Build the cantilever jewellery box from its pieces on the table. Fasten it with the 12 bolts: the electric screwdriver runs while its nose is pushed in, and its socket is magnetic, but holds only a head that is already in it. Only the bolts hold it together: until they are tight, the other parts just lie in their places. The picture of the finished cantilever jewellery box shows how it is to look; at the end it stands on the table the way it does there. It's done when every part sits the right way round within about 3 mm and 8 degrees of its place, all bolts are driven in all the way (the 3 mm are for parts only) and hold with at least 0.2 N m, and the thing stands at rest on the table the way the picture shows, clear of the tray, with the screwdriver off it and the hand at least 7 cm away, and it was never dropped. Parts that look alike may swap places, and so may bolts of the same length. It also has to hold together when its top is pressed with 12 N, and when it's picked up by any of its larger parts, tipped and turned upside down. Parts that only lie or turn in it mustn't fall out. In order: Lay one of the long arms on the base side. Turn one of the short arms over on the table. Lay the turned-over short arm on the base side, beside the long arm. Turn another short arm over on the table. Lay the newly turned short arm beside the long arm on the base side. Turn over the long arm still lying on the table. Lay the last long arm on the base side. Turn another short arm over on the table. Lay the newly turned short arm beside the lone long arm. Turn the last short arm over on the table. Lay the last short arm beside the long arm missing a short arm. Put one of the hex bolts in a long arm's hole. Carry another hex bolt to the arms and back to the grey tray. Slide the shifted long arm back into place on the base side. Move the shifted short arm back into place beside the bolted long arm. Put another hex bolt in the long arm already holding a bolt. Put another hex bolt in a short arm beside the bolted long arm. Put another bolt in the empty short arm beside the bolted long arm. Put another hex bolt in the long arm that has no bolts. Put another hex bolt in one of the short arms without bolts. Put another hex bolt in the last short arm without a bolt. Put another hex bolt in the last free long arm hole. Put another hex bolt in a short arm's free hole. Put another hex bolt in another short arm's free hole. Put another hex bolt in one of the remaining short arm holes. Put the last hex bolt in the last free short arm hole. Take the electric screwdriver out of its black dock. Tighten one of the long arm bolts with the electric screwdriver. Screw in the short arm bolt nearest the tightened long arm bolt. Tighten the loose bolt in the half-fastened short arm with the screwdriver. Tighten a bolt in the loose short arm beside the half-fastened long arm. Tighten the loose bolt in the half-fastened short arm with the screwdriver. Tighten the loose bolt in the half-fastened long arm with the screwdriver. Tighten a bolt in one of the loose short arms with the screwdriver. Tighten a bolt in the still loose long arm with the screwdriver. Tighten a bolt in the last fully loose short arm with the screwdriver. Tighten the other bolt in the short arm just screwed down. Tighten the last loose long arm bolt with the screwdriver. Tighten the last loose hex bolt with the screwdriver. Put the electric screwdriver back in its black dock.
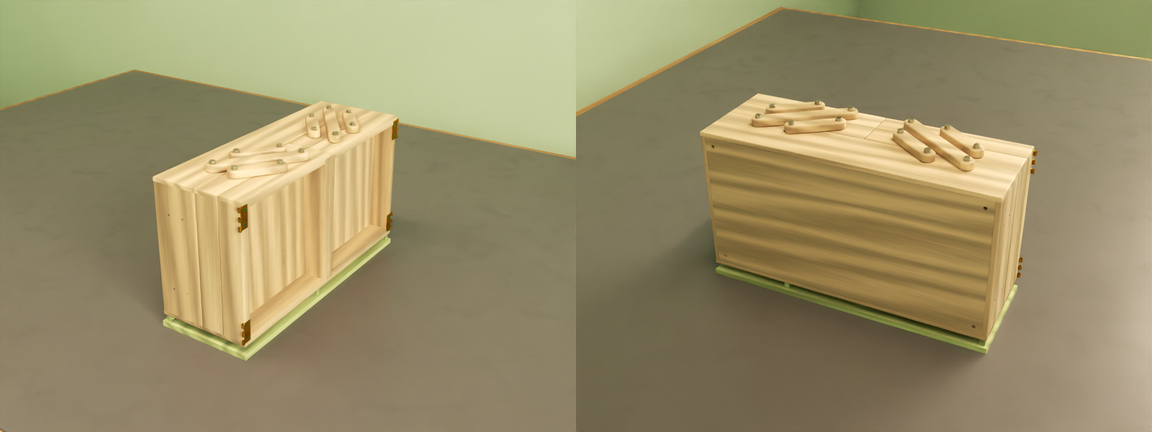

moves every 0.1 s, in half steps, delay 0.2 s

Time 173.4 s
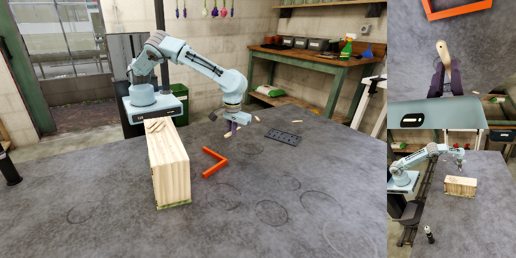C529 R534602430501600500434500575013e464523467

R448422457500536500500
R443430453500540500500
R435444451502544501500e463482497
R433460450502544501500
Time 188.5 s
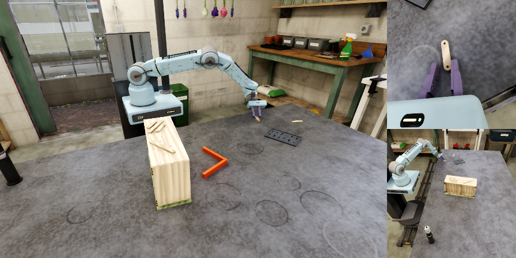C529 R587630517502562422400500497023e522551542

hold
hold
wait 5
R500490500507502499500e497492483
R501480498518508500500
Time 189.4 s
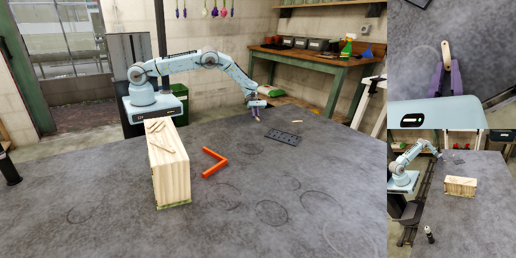C529 R587630517502562422400500497014e522551542

R499476493534516499500
R498478495549522496500
R497478492556524495500
R499478493556524493500
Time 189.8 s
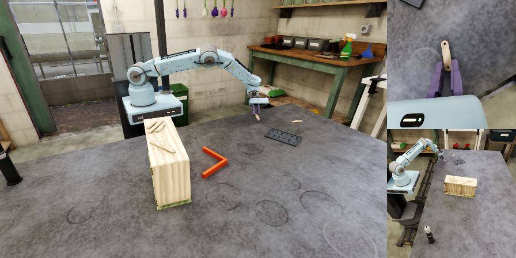C529 R587626517496579439400500508014e520546532

R497480496549522492500
R497484496543520491500
R499486497544520489500
R500486496549522487500
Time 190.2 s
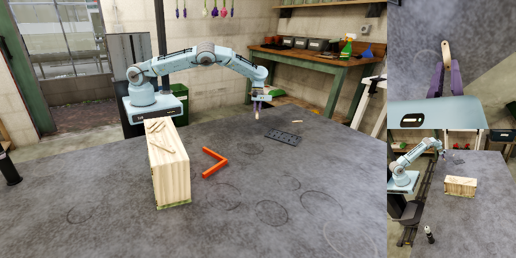C529 R586622516494596472403500524014e515542517

R499486493546522485500e467504416
R500490496540518484500
R499492497543520482500
R499494497547522479500
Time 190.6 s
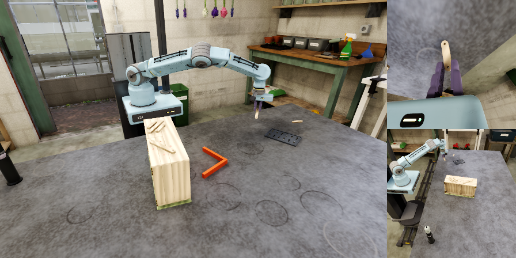C529 R587619515502600505408500538014e509543500

R500492496542522479500
R499496497538520479500
R499502497543520473500
R500506496548524468500
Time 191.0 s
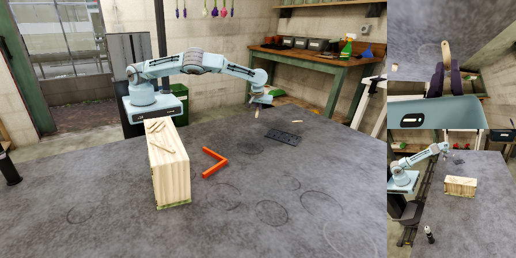C529 R587617514521592533415500552014e499547484

R501506494546526467500
R502506496539522468500
R499512497525514477500
R496516498513508489500e478544477
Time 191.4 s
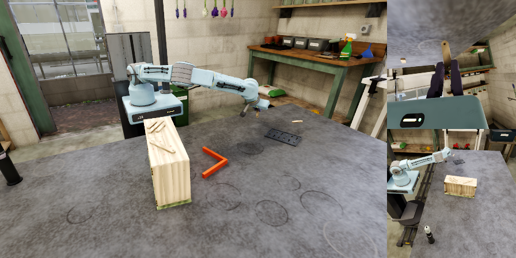C529 R587618513550568555426500567014e487560468

R490516493504504497500
R484514483497500505500
R482510482486498513500
R484514483477500522500
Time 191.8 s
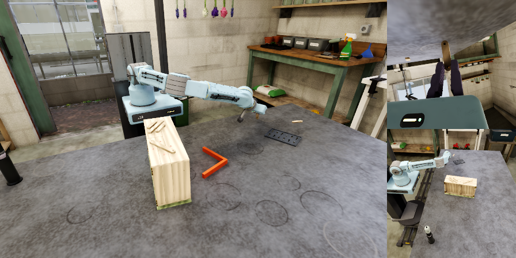C529 R585621511551567554427500568014e483565464

R487514486473500527500
R489514487470500527500
R490516488470500527500
R492516489470500527500
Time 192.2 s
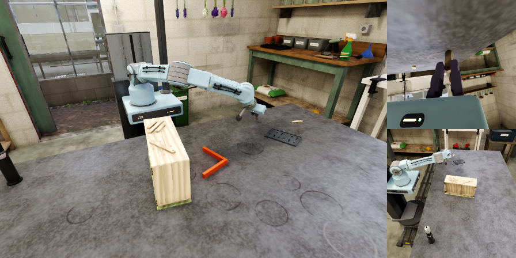C529 R582623508539583541427500569014e488552470

R493518492471500526500
R492518494471500526500
R494518495472500528500
R496516494472500528500
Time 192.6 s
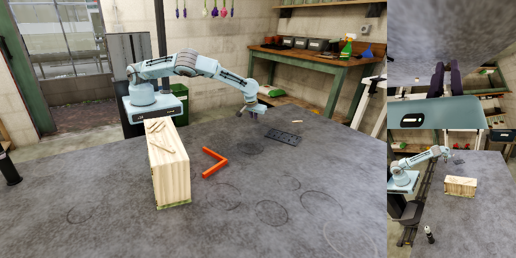C529 R580627505519596520427500569014e496544481

R497516496475498523500
R496512498480500517500
R498512499488500510500
R500512500495500504516
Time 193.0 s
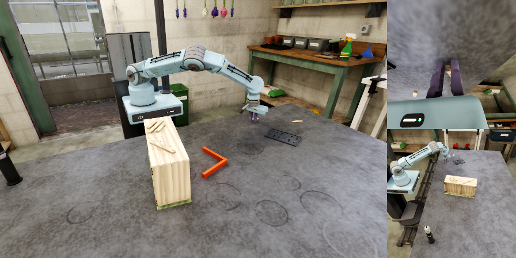C529 R579630505504600504427500569014e504543493

R499508497
R500502500499500502500
R500500500
hold
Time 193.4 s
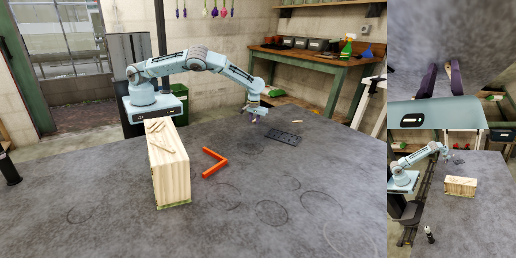C529 R579632505503600503427500569030e506544494

hold
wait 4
R499490502e494496495
R496472503500500500538
R497466501500490500500
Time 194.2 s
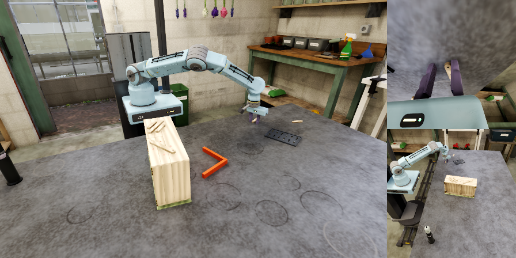C529 R579632505502600503427500569030e505544494

R502472501500474500500
R504482497500456500500
R502484496500440500500
R502488496497430501500
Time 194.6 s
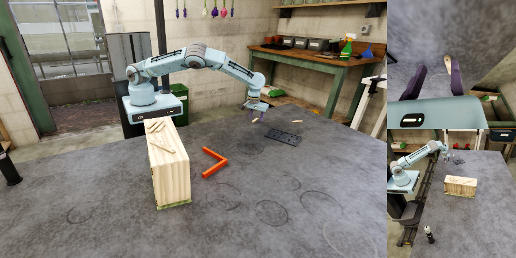C529 R579625505502600503416500554069e504540494

R502490496497426501500
R501488498497426501500
R500488496498426499500e496504494
R500488496498426499500
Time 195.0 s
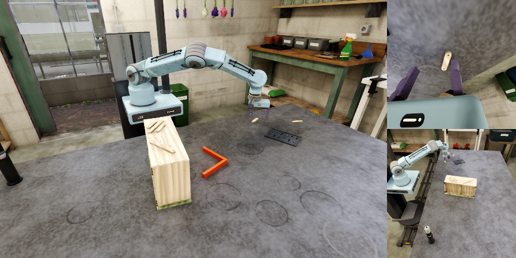C529 R579623504500600502401500510068e504540494

R501490494500428500500
R503488495500430500500
R502490496498434499500
R501494498498448499500
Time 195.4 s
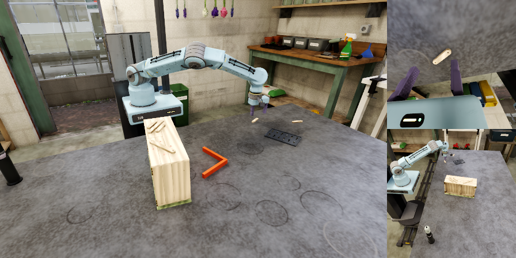C529 R579620503500600501410501456068e504541493

R501500498500466500500
R501506498500480500500
R501510498
R500508500500498500500
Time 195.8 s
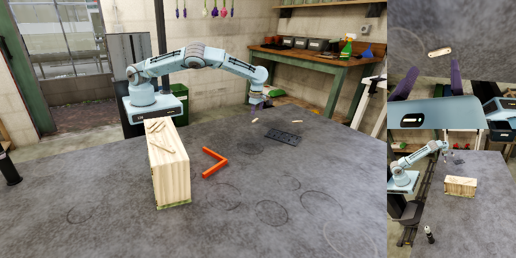C529 R580619502500600501430500429068e503541493

hold
hold
hold
hold
hold
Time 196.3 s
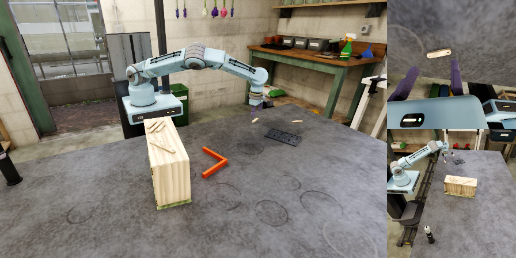C529 R580621502500600500431500427068e504541493

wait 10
R500506500
R500518500
R497532501e504522493
R499540502500498500500
R500540500
R502530501
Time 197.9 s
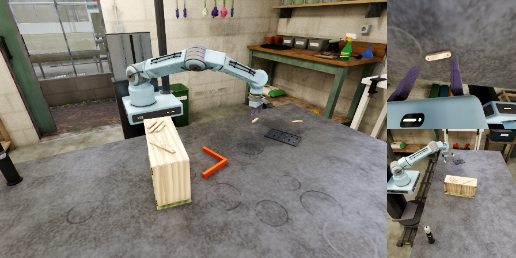C529 R579626503500600501432500427068e504545492

R500520500
R502512501
R502508501
hold
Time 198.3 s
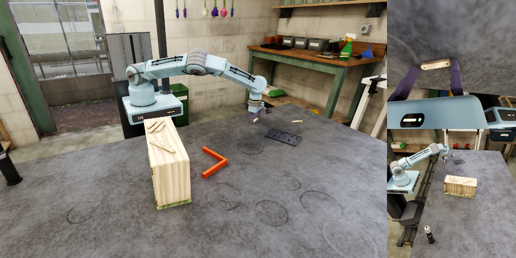C529 R580632503500600500432500427068e505549492

hold
R500500500500500500494
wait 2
R500500500500500500504
hold
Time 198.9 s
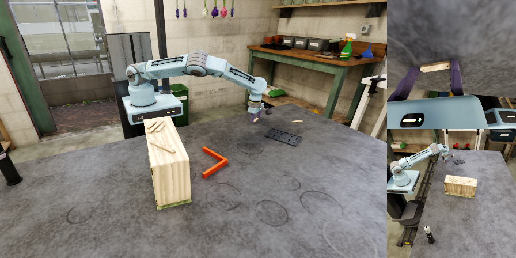C529 R580632503500600500432500427067e506549492

hold
R500500500500500500496
hold
hold
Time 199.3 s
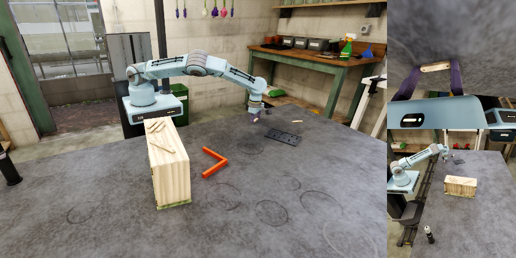C529 R580632503500600500432500427060e506549492

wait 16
R500492500
R498476499
R487456486500504500500
R469442468500512500500
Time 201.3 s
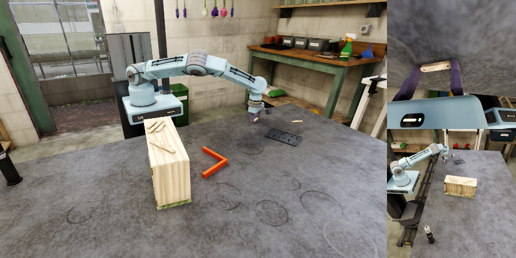C529 R580630503500600500432500427060e505547492

R457436453500518500500e452446462
R452436449500520500500
R447438446500522500500
R442438446500522500500
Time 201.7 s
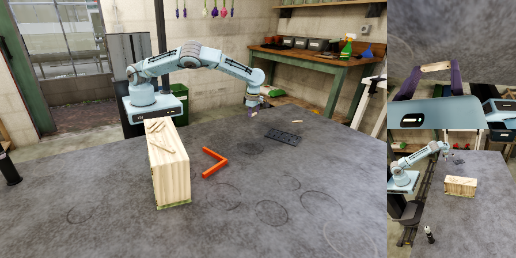C529 R571617494501600500424501435060e496536485

R440438442500522500500
R440436442501524503500
R438438441501524503500
R440442442500522500500e435458478
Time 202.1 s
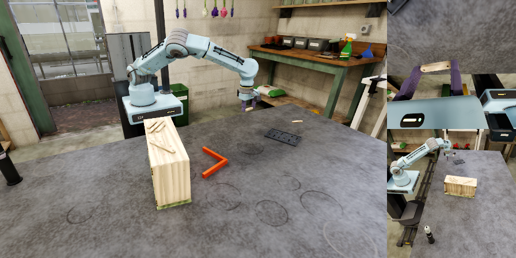C529 R558603481500600500414500449060e482523479

R437446439500524500500
R434450435500526500500
R434454435500526500500
R432460431500526500500
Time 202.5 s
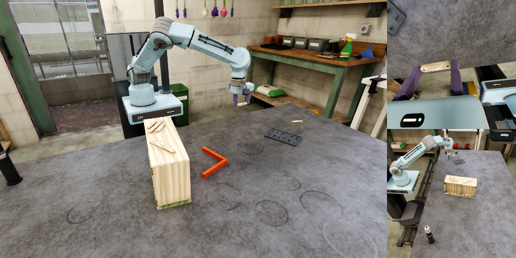C529 R543590466501600500405501468060e468514475

R434470432502526501500
R436480431501526503500
R442486439499524502500e455492486
R451492450500520500500
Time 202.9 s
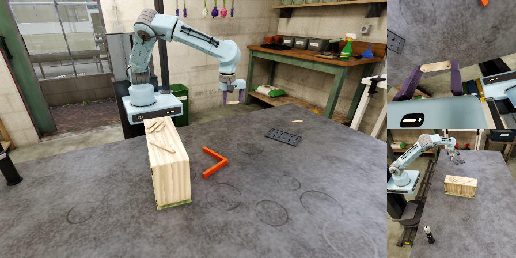C529 R530584453500600500401500484060e455508473

R451498450500518500500
R447500441500522500500
R436500431500526500500
R431500429500528500500
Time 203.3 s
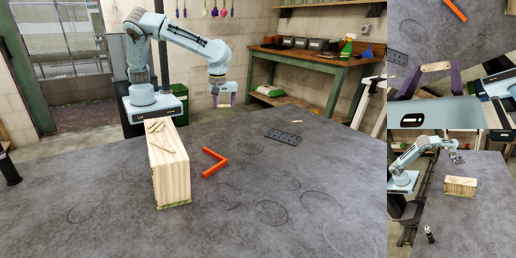C529 R519583442500600500400500500060e447508470

R428500429500528500500
R427498427499528502500
R428496425499528502500e461512484
R429498428500528500500
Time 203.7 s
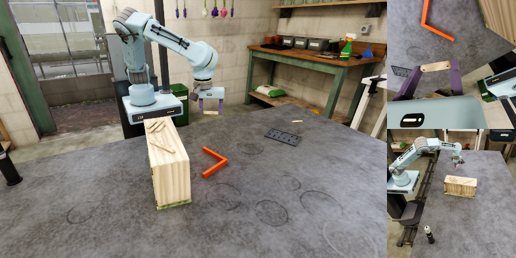C529 R504583426500600500402500521060e438508468

R427500429500528500500
R425496428500528500500
R427494429500528500500
R427494427500528500500
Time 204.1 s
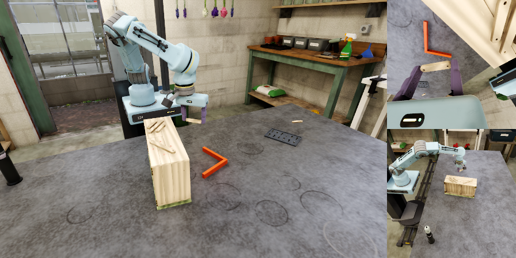C529 R488582410500600500409500542060e431511464

R434496432500526500500
R444498442499522502500
R458504458499516502500
R475510474500510500500
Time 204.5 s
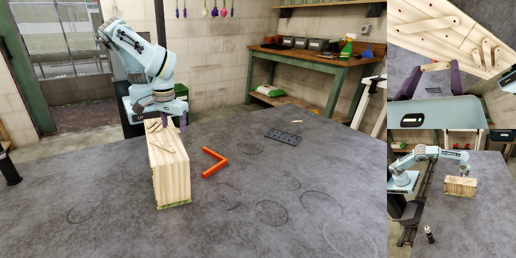C529 R474581395500600500419500558060e428516461

R487516486
R496514495
R500508500
hold
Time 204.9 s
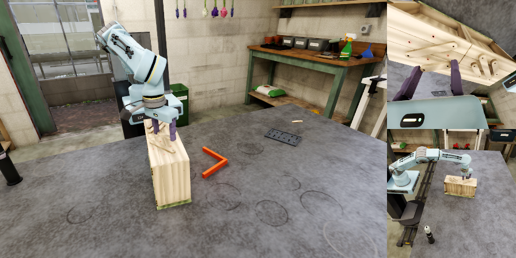C529 R470584392500600501422500562060e427518459

hold
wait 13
R500508500
R498518499
R498524499
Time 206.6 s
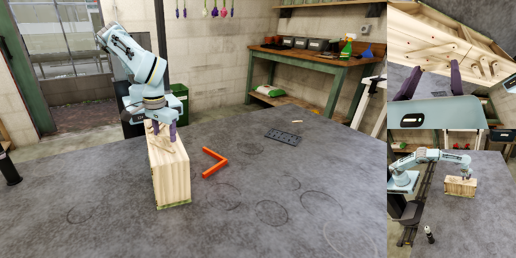C529 R470584392500600500421500562060e427519459

R498522499
R500514500
R500508500
R500504500
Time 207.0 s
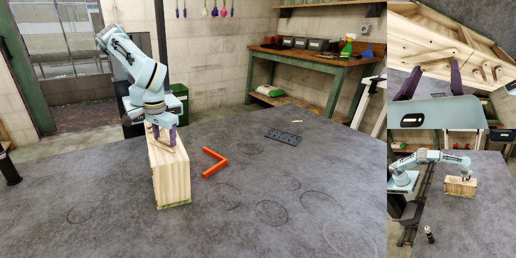C529 R470589392500600500421500562060e426520458

hold
hold
hold
hold
